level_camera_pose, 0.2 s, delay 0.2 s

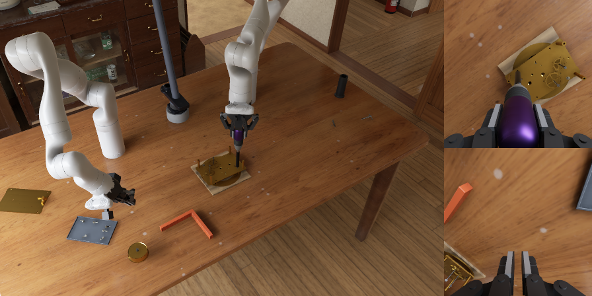R -315 1099 896, 37 88 31, -93 33 16, 8. L 59 971 1101, 0 100 0, -100 0 6, 33. Camera 1194, 0 69 72, 100 0 0
R421775474537588531407533516008 L515743525500600500400500506033

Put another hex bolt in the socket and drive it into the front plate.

R411775469531593521423511563009 L515742525500600500400500506000
